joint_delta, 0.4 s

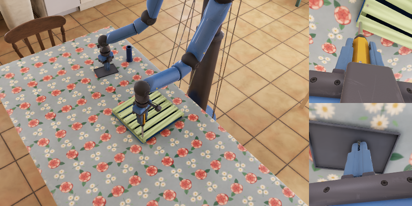R joints 25 9 61 1 -72 -125, 425 -371 15, 0 2 -100, -98 -18 0, 2. L joints 5 22 76 0 -98 -78, 567 258 190, 0 0 -100, -96 -29 0, 29. Torso joints 826. Base. Camera 1132 1090 1414, -41 -54 -74, -81 59 2

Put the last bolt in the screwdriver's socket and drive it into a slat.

R501502493502504498498 L498500499497499502472 B500500500
